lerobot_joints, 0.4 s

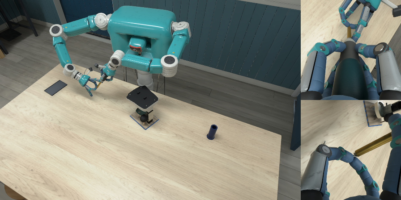R joints 44 75 -72 106 -41 40 167, 378 -224 120, 0 82 -58, 98 12 17, 0, tips 0 -4 111, 75 0 122, 0 6 111, -84 0 118. L joints 83 18 -70 95 -96 58 -13, 373 -144 240, -3 -57 -82, -23 -80 56, 22, tips 0 17 122, 20 0 123, 0 -18 122, -15 0 123. Torso joints 470. Base. Camera 1212 430 1079, -64 -21 -74, -29 96 -1
{"right_j1.pos": 44.5, "right_j2.pos": 74.8, "right_j3.pos": -71.9, "right_j4.pos": 106.4, "right_j5.pos": -40.7, "right_j6.pos": 39.7, "right_j7.pos": 167.3, "right_grip.pos": 0, "right_thumb_x.pos": 0.0, "right_thumb_y.pos": -4.1, "right_thumb_z.pos": 110.9, "right_index_x.pos": 75.1, "right_index_y.pos": 0.0, "right_index_z.pos": 121.7, "right_middle_x.pos": 0.0, "right_middle_y.pos": 5.7, "right_middle_z.pos": 111.1, "right_ring_x.pos": -83.6, "right_ring_y.pos": 0.0, "right_ring_z.pos": 118.5, "left_j1.pos": 82.6, "left_j2.pos": 18.3, "left_j3.pos": -69.8, "left_j4.pos": 94.7, "left_j5.pos": -96.4, "left_j6.pos": 58.4, "left_j7.pos": -13.0, "left_grip.pos": 18, "left_thumb_x.pos": 0.0, "left_thumb_y.pos": 17.4, "left_thumb_z.pos": 122.3, "left_index_x.pos": 19.7, "left_index_y.pos": 0.0, "left_index_z.pos": 122.6, "left_middle_x.pos": 0.0, "left_middle_y.pos": -18.5, "left_middle_z.pos": 122.5, "left_ring_x.pos": -15.5, "left_ring_y.pos": 0.0, "left_ring_z.pos": 122.6, "t1.pos": 469.9, "forward.pos": 0.0, "left.pos": 0.0, "turn_left.pos": 0.0}

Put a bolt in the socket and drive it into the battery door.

{"right_j1.pos": 44.4, "right_j2.pos": 74.8, "right_j3.pos": -71.8, "right_j4.pos": 106.5, "right_j5.pos": -40.7, "right_j6.pos": 39.7, "right_j7.pos": 167.3, "right_grip.pos": 0, "right_thumb_x.pos": 0.0, "right_thumb_y.pos": 9.5, "right_thumb_z.pos": 98.0, "right_index_x.pos": 75.5, "right_index_y.pos": 0.0, "right_index_z.pos": 122.4, "right_middle_x.pos": 0.0, "right_middle_y.pos": -15.2, "right_middle_z.pos": 89.1, "right_ring_x.pos": -84.3, "right_ring_y.pos": 0.0, "right_ring_z.pos": 118.2, "left_j1.pos": 82.1, "left_j2.pos": 18.5, "left_j3.pos": -69.5, "left_j4.pos": 96.0, "left_j5.pos": -98.1, "left_j6.pos": 58.3, "left_j7.pos": -0.6, "left_grip.pos": 6, "left_thumb_x.pos": 2.0, "left_thumb_y.pos": -4.6, "left_thumb_z.pos": 109.3, "left_index_x.pos": -13.2, "left_index_y.pos": 1.0, "left_index_z.pos": 100.6, "left_middle_x.pos": 8.0, "left_middle_y.pos": 13.6, "left_middle_z.pos": 99.5, "left_ring_x.pos": 11.5, "left_ring_y.pos": 1.0, "left_ring_z.pos": 103.6, "t1.pos": 470.0, "forward.pos": 0.2, "left.pos": 0.0, "turn_left.pos": 0.0}
